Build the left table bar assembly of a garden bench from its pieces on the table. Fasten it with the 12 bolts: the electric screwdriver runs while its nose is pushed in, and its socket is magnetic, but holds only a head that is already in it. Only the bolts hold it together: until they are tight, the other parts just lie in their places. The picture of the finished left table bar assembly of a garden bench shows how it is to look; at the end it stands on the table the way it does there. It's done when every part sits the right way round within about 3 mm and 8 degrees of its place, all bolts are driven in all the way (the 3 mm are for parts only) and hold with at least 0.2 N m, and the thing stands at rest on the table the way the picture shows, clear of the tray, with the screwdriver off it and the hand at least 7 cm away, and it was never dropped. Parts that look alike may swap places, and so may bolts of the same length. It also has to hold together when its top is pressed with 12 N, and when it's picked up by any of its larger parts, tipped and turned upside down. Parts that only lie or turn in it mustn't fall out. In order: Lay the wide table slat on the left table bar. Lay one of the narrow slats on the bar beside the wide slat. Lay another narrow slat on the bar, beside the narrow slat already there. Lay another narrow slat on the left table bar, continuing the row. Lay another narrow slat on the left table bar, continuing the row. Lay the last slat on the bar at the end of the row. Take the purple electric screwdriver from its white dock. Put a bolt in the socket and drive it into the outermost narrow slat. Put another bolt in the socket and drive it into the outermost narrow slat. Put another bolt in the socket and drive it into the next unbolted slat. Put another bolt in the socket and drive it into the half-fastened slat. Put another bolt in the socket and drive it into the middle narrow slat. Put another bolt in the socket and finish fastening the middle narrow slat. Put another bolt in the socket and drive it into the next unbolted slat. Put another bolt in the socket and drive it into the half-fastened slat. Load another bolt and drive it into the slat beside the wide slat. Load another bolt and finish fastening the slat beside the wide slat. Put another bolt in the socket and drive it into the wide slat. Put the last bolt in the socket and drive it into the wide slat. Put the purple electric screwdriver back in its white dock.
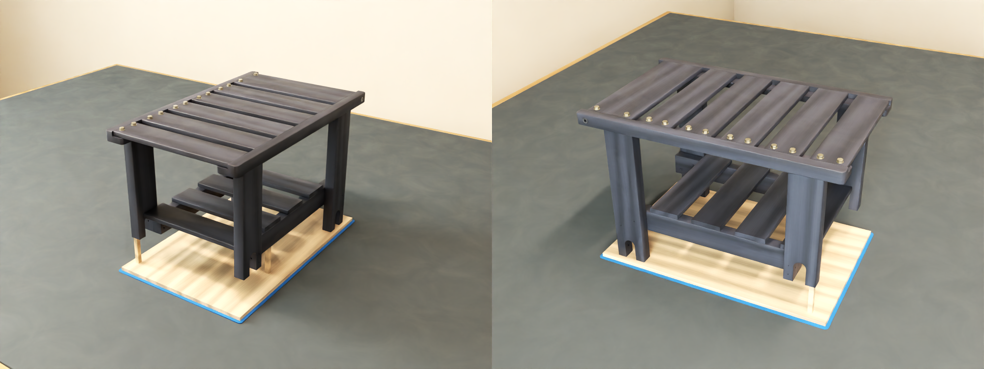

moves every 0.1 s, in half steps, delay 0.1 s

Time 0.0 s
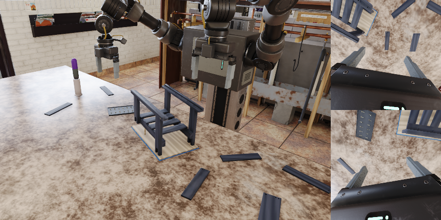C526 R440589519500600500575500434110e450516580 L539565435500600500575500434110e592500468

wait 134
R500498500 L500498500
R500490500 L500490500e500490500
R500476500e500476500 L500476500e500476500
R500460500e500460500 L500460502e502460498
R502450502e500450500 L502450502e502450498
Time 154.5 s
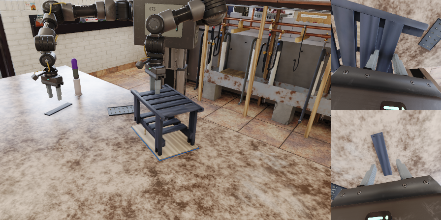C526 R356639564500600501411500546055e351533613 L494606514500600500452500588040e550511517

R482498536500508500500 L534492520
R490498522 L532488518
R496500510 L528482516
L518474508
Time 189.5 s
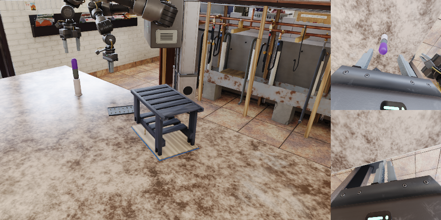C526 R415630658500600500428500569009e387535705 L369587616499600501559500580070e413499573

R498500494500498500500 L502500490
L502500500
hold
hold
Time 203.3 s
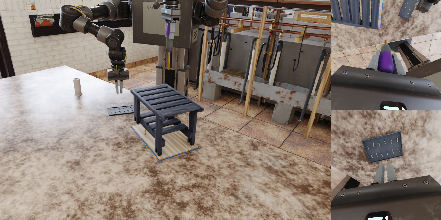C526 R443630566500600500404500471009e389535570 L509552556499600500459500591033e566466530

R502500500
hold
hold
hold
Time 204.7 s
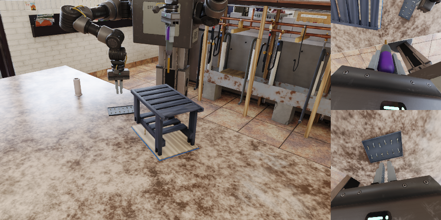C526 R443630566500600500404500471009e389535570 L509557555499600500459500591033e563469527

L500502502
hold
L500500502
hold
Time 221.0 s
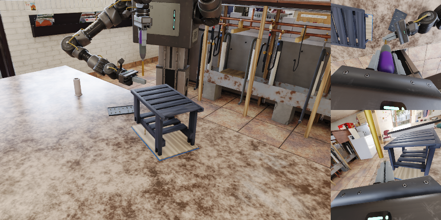C526 R480609554586509450449500414002e369580619 L476562555499600500459500591033e531473532

L502510500
L502510500
L500508500
L500506500
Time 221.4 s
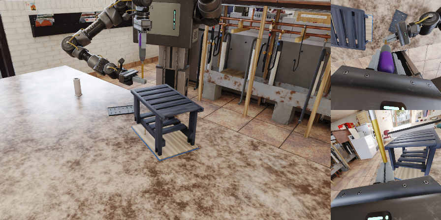C526 R480609554586509450449500414002e369580619 L476565555499600500459500591033e530474531

L500504502
L500502502
hold
hold
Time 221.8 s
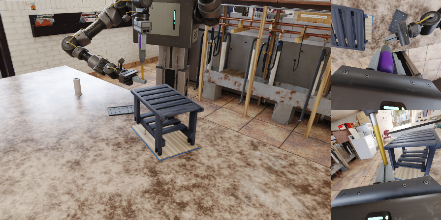C526 R480609554586509450449500414002e369580619 L476566555499600500459500591033e530475531

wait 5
L502500500
L502502500
hold
L500502500
hold
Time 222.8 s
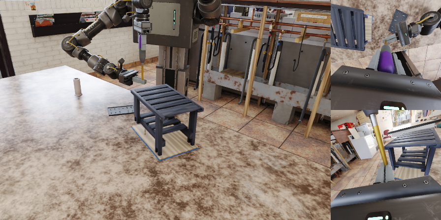C526 R480609554586509450449500414002e369580619 L476567555499600500459499591033e530475530

hold
hold
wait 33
L500496502
L502490500
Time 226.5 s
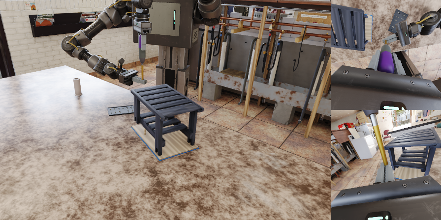C526 R480609554586509450449500414002e369580619 L476567555499600500459499591033e530475530

L506482498
L514476496
L520482494
L522492494
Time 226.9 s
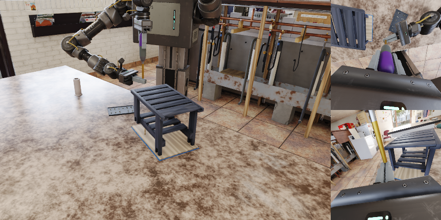C526 R480608554586509450449500414002e369580619 L477564555499600500459500591033e532474531

L514502496
L506504498
hold
L500502500
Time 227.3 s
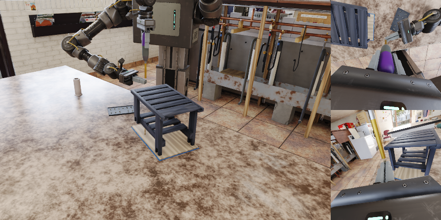C526 R480608554586509450449500414002e369580619 L480564554499600500459500591033e535474530

L502502500
L502502500
L500500500
hold
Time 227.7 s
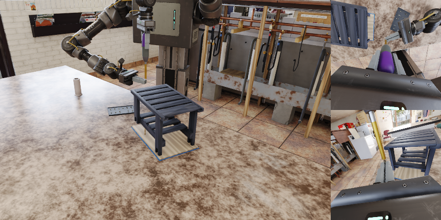C526 R480609554586509450449500414002e369580619 L480565554499600500459500591033e534474529

L500502502
L500502500
L502504500
L502504500
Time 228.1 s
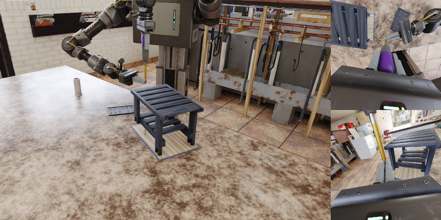C526 R480609554586509450449500414002e369580619 L480565554499600500459500591033e534475529

L502506500
L502508500
L502510500
L500510502
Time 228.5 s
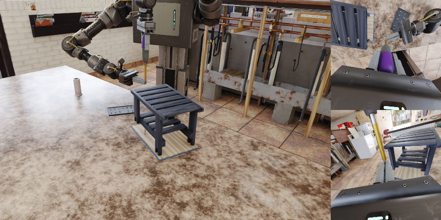C526 R480609554586510450449500414002e369580619 L480566554499600500459499591033e534475528

L500508502
L502508502
L502504500
R500494500 L502500500
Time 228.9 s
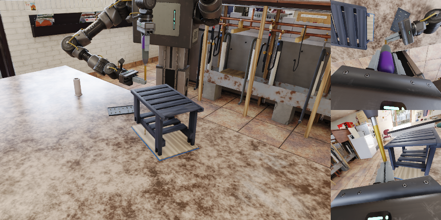C526 R480609554586510450449500414002e369580619 L480567554498600500459499591033e534476528

L502496500e498490508
L502494502
L502494502
hold
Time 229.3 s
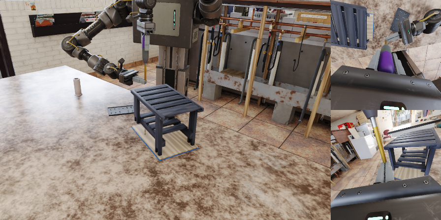C526 R480608554586509450449500414001e369580619 L480566554498600500459499591033e534474529

hold
hold
hold
hold
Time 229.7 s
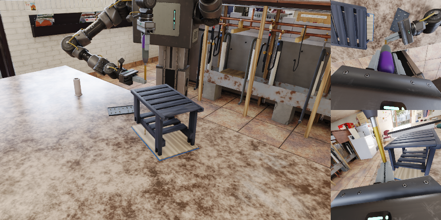C526 R480608554586509450449500414001e369580619 L480566554498600500459499591033e534474529

hold
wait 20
R500500500500500500514
R500500500500500500512
hold
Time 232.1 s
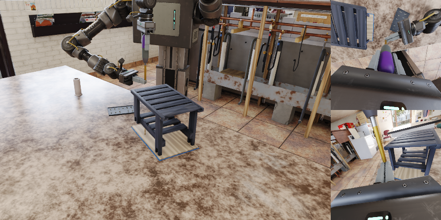C526 R480608554586509450449500414003e369580619 L480566554498600500459499591033e534474529

R500500502
R496500504 L500494500
R486500510502500502500 L500490500
R470504512512502506500 L500482500
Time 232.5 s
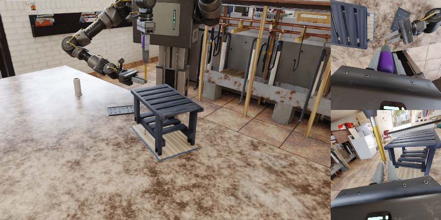C526 R480609554586509450449500414013e369580619 L480566554499600500459500591033e534474529

R452518514526504516500 L500476502
R440534511542506526496 L502470500
R436546507554508535500e464422480 L506466498
R440550501558512539500 L520468482
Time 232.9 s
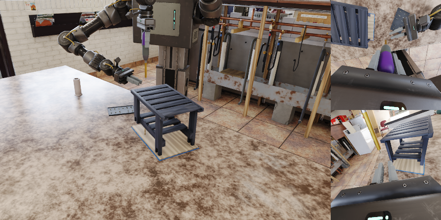C526 R470613557582530451446512417013e361569621 L480561554499600500459500591033e537471531

R442550499560516541500 L546476458
R444550499558520543500 L571482437
R446548497556522545500 L585486425
R446548499554524547500 L583488427e594500487
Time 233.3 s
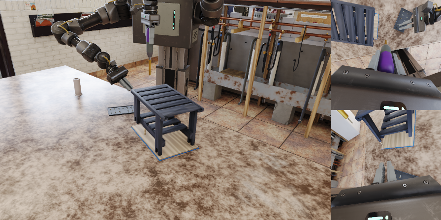C526 R458623557564567462432526432009e360555609 L489557545499600500459500591033e551470527

R444548499552528548500 L571494437
R442552501550530548500e565440383 L550504454
R440556501546532550500 L528520474
R444558503542532550500 L510524490
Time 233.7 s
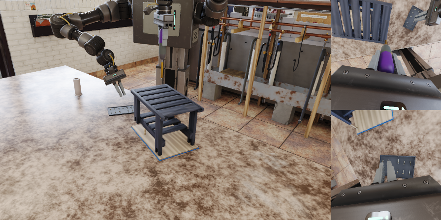C526 R447633557534592480413522455009e371544588 L502557533499600500459499591033e563472525

R454560504536530548500 L500516498
R470554504526524538500
R484544504516516526500 L500498502
R494530504508508514500
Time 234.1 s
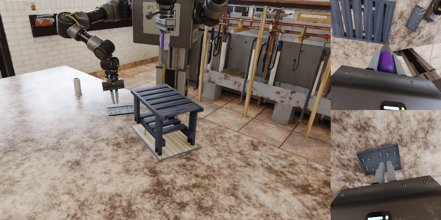C526 R438644558504600498403504476009e385545574 L503560532499600500459500591033e563473524

L500496502
hold
hold
hold
